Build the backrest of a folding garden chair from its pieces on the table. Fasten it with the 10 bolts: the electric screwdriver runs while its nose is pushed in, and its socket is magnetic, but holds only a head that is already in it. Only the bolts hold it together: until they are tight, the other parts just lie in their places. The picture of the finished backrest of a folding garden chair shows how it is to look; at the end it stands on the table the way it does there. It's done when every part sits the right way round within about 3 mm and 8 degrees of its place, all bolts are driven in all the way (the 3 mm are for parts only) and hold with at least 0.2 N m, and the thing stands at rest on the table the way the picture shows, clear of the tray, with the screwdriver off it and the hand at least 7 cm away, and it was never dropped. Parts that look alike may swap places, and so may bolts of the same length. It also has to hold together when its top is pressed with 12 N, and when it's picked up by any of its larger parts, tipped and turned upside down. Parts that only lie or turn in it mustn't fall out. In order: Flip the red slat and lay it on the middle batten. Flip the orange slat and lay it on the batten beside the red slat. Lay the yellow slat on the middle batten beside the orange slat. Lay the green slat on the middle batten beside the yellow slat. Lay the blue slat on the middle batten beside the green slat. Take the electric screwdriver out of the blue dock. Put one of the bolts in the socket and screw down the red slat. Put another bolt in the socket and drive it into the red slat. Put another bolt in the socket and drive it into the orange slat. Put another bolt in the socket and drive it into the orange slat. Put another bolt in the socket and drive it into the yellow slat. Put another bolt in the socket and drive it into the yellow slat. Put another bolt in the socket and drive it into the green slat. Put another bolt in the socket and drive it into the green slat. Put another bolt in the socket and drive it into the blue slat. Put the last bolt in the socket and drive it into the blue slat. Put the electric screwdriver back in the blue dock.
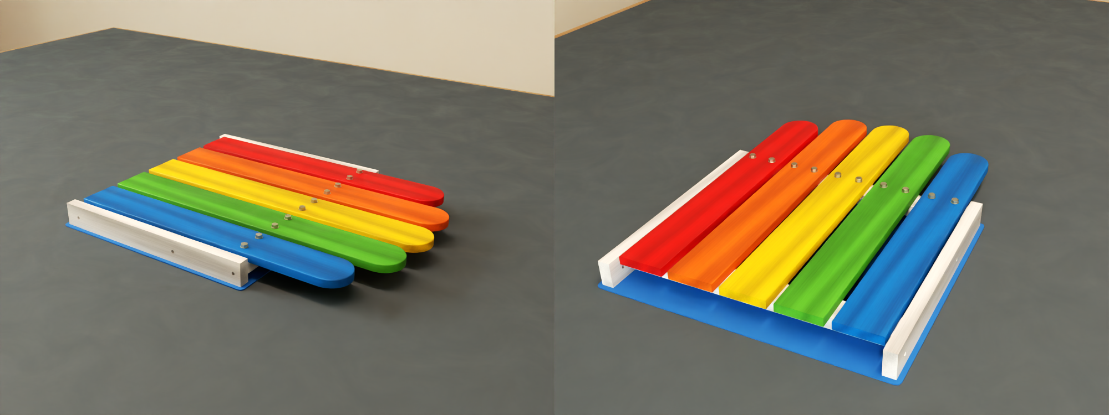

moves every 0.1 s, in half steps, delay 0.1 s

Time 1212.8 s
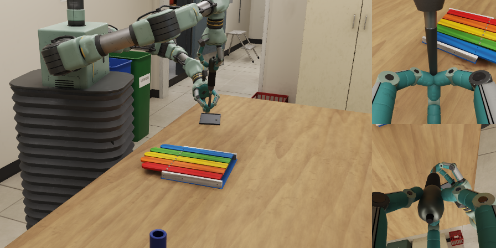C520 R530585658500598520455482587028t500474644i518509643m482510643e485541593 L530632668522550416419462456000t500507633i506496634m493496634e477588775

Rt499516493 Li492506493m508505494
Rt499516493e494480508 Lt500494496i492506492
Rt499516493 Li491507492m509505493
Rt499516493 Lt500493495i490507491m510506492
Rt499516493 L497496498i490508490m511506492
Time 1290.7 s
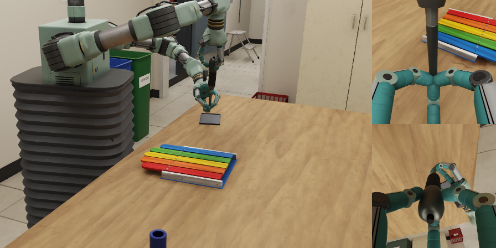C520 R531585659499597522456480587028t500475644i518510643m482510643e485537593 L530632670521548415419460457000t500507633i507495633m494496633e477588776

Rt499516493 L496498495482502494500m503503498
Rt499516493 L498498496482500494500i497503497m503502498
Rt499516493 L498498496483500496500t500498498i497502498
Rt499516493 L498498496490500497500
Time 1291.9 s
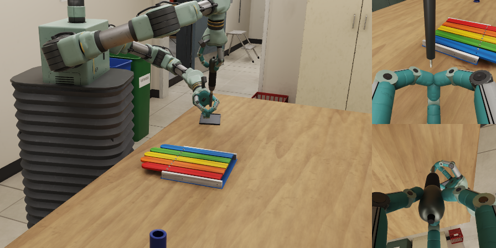C520 R531585659500598522456480587028t500475644i518510643m482510643e485537593 L530639671522537410418457463000t500507633i507496633m494496633e471601776

Rt499516493
Rt499516493
Rt499516493
Rt499516493
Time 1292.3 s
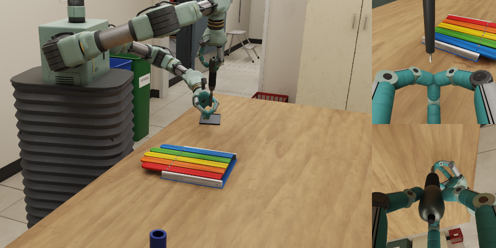C520 R531585659500598522456480587028t500475644i518510643m482510643e485537593 L530640671522538410418458462000t500507633i507496633m494496633e471601776

Rt499516493
Rt499516493
Rt499516493
Rt499516493
Rt499516493
Rt499516493
Rt499516493
Rt499516493
Rt499516493
Rt499516493
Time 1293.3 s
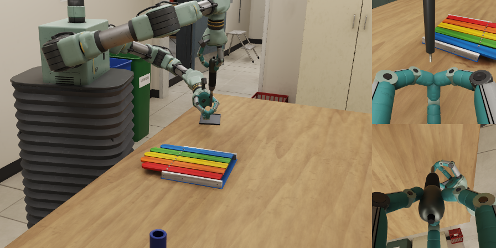C520 R531585659500598522456480587028t500475644i518510643m482510643e485537593 L530640671522538410418458462000t500507633i507496633m494496633e471601776

Rt499516493
Rt499516493
Rt499516493
Rt499516493
Rt499516493
Rt499516493
Rt499516493
Rt499516493
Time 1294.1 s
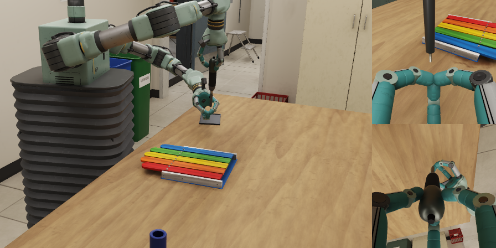C520 R531585659500598522456480587028t500475644i518510643m482510643e485537593 L530640671522538410418458462000t500507633i507496633m494496633e471601776

Rt499516493
Rt499516493
Rt499516493
Rt499516493
Rt499516493
Rt499516493
Rt499516493
Rt499516493
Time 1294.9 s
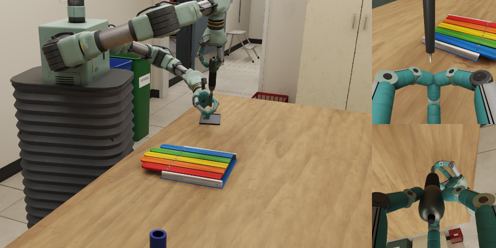C520 R531585659500598522456480587028t500475644i518510643m482510643e485537593 L530640671522538410418458462000t500507633i507496633m494496633e471601776

Rt499516493
Rt499516493
Rt499516493
Rt499516493
Rt499516493
Rt499516493i488493494
Rt499516493
Rt499516493 L496496502t500496497i495503496m505503496
Rt499516493 L496494509t500491494i489506492m510506492
R493496495500496500500t499516493 L493492517499500504500i489506491m511506491
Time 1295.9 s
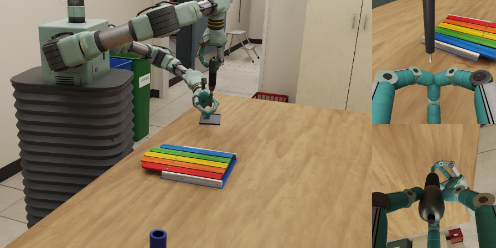C520 R531585659500598522456480587028t500475644i518510643m482510643e485537593 L530640672522538410418458462000t500507633i507496632m494496632e471601777

R486496485500488497500t499516493 L487488518498498516500t500497496i495502495m505503495
R475500470497474493500t499516493 L480484510500494534500t500505499i502498499m498499499
R463504452498456489500t499516493 L475480494501490557500t500514502i512493501m488494501e526452499
R452512436495440487500t499516493 L469478471504486581500t500507501i506496501m494497501
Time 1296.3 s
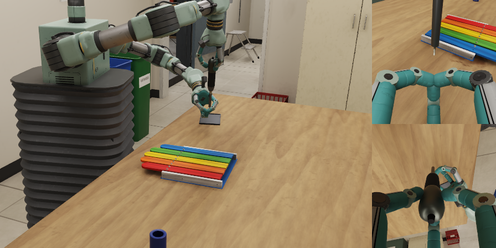C520 R529585656500598521447482583028t500475644i518510643m482510643e484537588 L528638675519540410425447461001t500509631i507496631m493496631e471596779

R442518422494426484500t499516493i487494494m516486490 L467480447506480602500t500512501i511494501m489494501
R438526414494418484500t499516493 L467484430510474617500t500503500i503498501m496498501
R433534408494412484500t499516493 L466492420516468626500t500511501i510494500m490494500
R433542408492410484500t499516493 L465498414523464629500t500513501i512493502m488493502e583446404
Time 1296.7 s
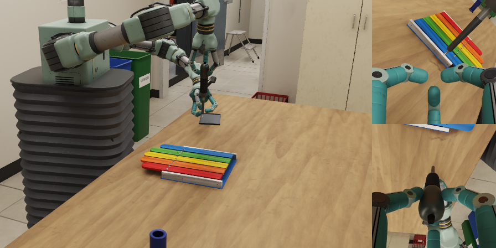C520 R519590643501598518414491551028t500475644i518510643m481510643e479538571 L522636666501550413476416452023t500520633i517490633m483490632e483586770

R434548414492414484500t499516493m518487489 L465504414531462625500i511494501
R441550424494422488500t499516493 L466510417535464616500
R452550439494438491500t499516493i489493494 L465516421532468596500
R465546456496454492500t499516493 L466518427527476573500
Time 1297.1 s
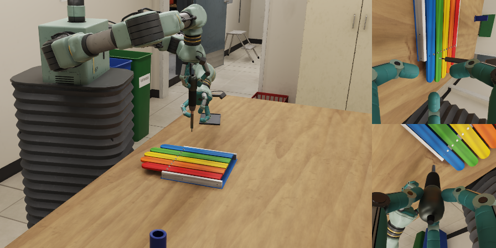C520 R508599627501599514400501502028t500475644i517510643m481510644e472542557 L516637651478557421548436440049t500533634i528484634m472484634e495579752

R479538475498472496500t499516493 L471516440519484546500
R486530488500484497500t499516493 L476512451513492524500
R492520497t499516493 L481508464506496509500
R494510501t499516493 L487504474
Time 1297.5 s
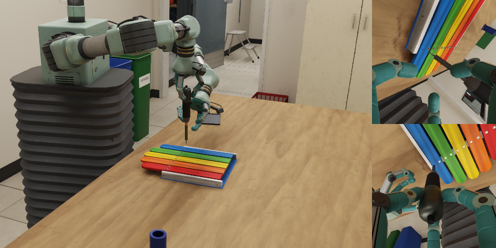C520 R505607623502599513401504484028t500475644i518510643m481510643e471545553 L511641640469559425569459440050t500533634i529484634m472484634e499578742

R499502502t499516493
Rt499516493
Rt499516493
Rt499516493
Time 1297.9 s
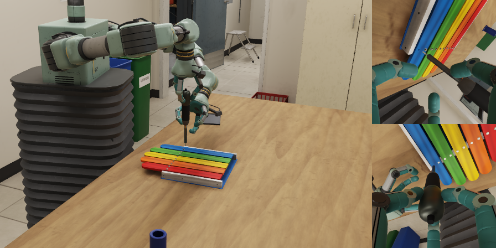C520 R505608623502599513401504484028t500475644i518510643m481510644e471546553 L510641638469559425569460440050t500533634i529484634m472484634e500579740

Rt499516493
Rt499516493i489492494 L497498500
Rt499516493
Rt499516493
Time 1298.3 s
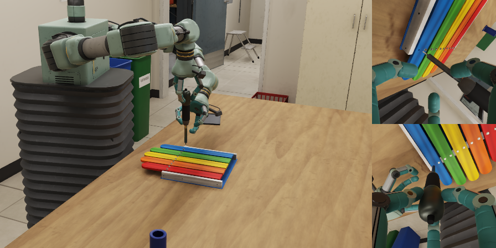C520 R505608623502599513401504484028t500475644i518510643m482510643e471546553 L510641638469559425569460440050t500533634i529484634m472484634e500579740

Rt499516493
Rt499516493
Rt499516493i488493494
Rt499516493
Rt499516493
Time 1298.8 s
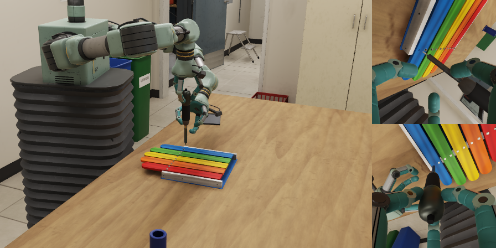C520 R505608623502599513401504484028t500475644i518510643m482510643e471546553 L510641638469559425569460440050t500533634i529484634m472484634e500579740

Rt499516493
Rt499516493
Rt499516493
Rt499516493
Rt499516493
Rt499516493m518487489
Rt499516493
Rt499516493
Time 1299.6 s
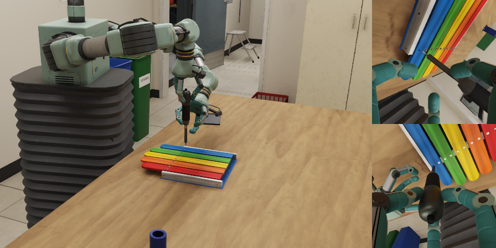C520 R505608623502599513401504484028t500475644i518510643m482510643e471546553 L510641638469559425569460440050t500533634i529484634m472484634e500579740

Rt499516493
Rt499516493
Rt499516493
Rt499516493
Rt499516493
Rt499516493
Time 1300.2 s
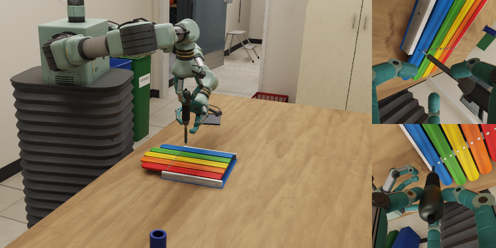C520 R505608623502599513401504484028t500475644i518510643m482510643e471546553 L510641638469559425569460440050t500533634i529484634m472484634e500579740

Rt499516493
Rt499516493
Rt499516493
Rt499516493
Rt499516493
Rt499516493
Rt499516493
Rt499516493
Rt499516493
Rt499516493
Rt499516493
Rt499516493
Rt499516493
Rt499516493
Rt499516493
Rt499516493
Rt499516493
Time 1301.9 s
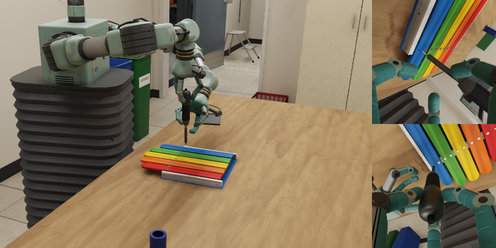C520 R505608623502599513401504484028t500475644i518510643m482510643e471546553 L510641638469559425569460440050t500533634i529484634m472484634e500579740

Rt499516493
Rt499516493
Rt499516493
Rt499516493
Rt499516493
Rt499516493
Rt499516493
Rt499516493
Rt499516493
Rt499516493
Rt499516493
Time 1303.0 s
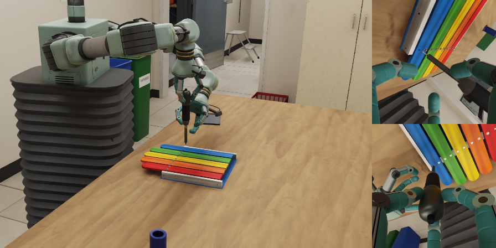C520 R505608623502599513401504484028t500475644i518510643m482510643e471546553 L510641638469559425569460440050t500533634i529484634m472484634e500579740

Rt499516493
Rt499516493
Rt499516493
Rt499516493
Rt499516493
Rt499516493
Rt499516493
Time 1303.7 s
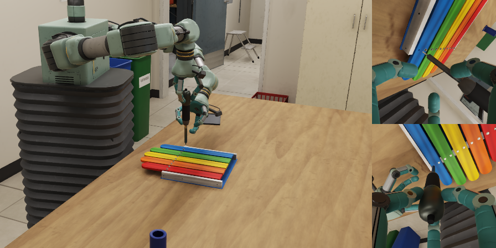C520 R505608623502599513401504484028t500475644i518510643m482510643e471546553 L510641638469559425569460440050t500533634i529484634m472484634e500579740

Rt499516493
Rt499516493
Rt499516493
Rt499516493m518487488
Rt499516493
Rt499516493
Rt499516493
Rt499516493
Rt499516493
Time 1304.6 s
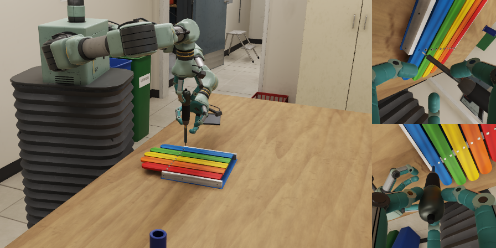C520 R505608623502599513401504484028t500475644i518510643m482510643e471546553 L510641638469559425569460440050t500533634i529484634m472484634e500579740

Rt499516493
Rt499516493
Rt499516493
Rt499516493
R496498502t499516493
Rt499516493
R495502504t499516493
R494504505t499516493
R494506505t499516493
R495506507t499516493
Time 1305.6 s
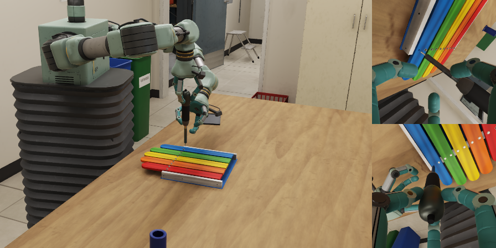C520 R505609623502599513401504484028t500475644i518510643m482510643e471546553 L510641638469559425569460440050t500533634i529484634m472484634e500579740

R497504505t499516493
R498502503t499516493
Rt499516493
R497498500t499516493m517487489
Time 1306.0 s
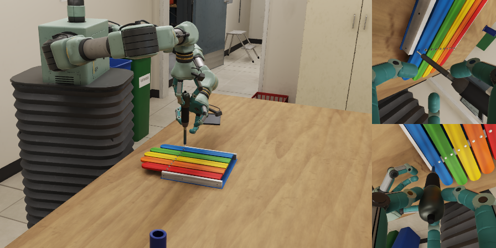C520 R504610624502599513401504484028t500475644i518510643m482510643e472547554 L510641638469559425569460440050t500533634i529484634m472484634e500579740

Rt499516493
Rt499516493
Rt499516493
Rt499516493
Rt499516493
Rt499516493
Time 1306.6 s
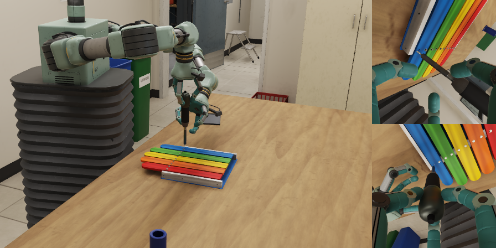C520 R504610624502599513401504484028t500475644i518510643m482510643e472547554 L510641638469559425569460440050t500533634i529484634m472484634e500579740

Rt499516493
Rt499516493
Rt499516493
Rt499516493
Rt499516493
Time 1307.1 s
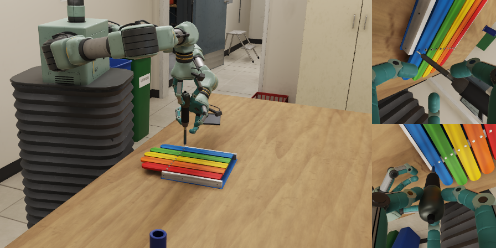C520 R504610624502599513401504484028t500475644i518510643m482510643e472547554 L510641638469559425569460440050t500533634i529484634m472484634e500579740

Rt499516493
Rt499516493
Rt499516493
Rt499516493
Rt499516493
Rt499516493
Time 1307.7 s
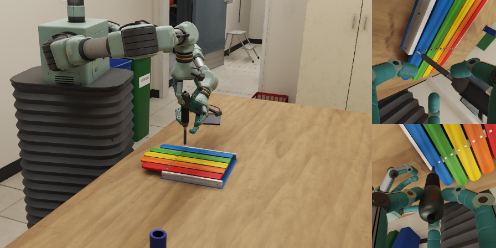C520 R504610624502599513401504484028t500475644i518510643m482510643e472547554 L510641638469559425569460440050t500533634i529484634m472484634e500579740

Rt499516493
Rt499516493
Rt499516493
Rt499516493
Rt499516493
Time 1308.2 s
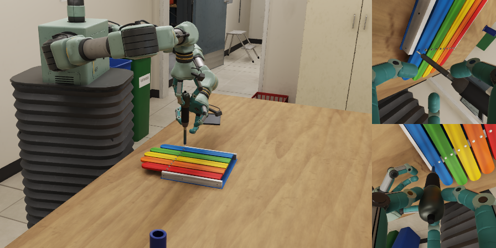C520 R504610624502599513401504484028t500475644i518510643m482510643e472547554 L510641638469559425569460440050t500533634i529484634m472484634e500579740

Rt499516493
Rt499516493
Rt499516493
Rt499516493
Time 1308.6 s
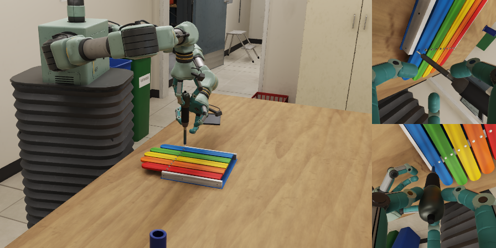C520 R504610624502599513401504484028t500475644i518510643m482510643e472547554 L510641638469559425569460440050t500533634i529484634m472484634e500579740

R498498499t499516493
Rt499516493
R499498494t499516493
R500498493t499516493
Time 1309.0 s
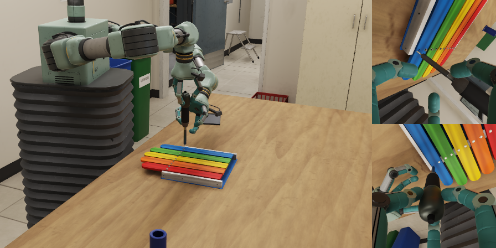C520 R505610624502599513401504484028t500475644i518510643m482510643e471547553 L510641638469559425569460440050t500533634i529484634m472484634e500579740

R500498490t499516493i487494493m517486489
R499498492t499516493
R499498492t499516493
R499498492t499516493
